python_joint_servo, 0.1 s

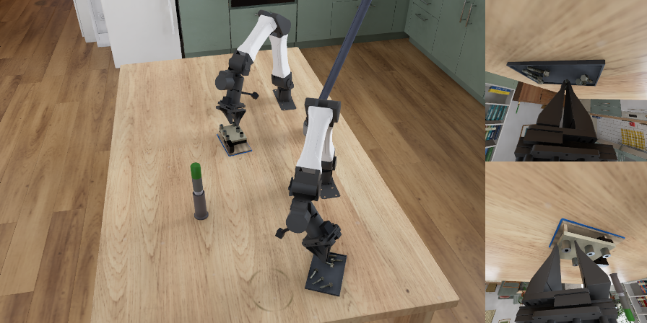R joints 41 8 113 37 89 -3, 322 -74 48, 27 25 -93, -69 72 -1, 30. L joints -63 20 105 39 127 63, 175 678 29, -43 46 -77, -75 -66 2, 4. Camera 509 1535 1064, -11 -79 -60, -99 16 -4
right.servo_j([0.712, 0.138, 1.976, 0.652, 1.556, -0.055])
right.gripper.move(0.030)
left.servo_j([-1.097, 0.350, 1.840, 0.678, 2.208, 1.104])
left.gripper.move(0.004)

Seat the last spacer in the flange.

left.servo_j([-1.034, 0.292, 1.827, 0.723, 2.214, 1.072])
left.gripper.move(0.000)
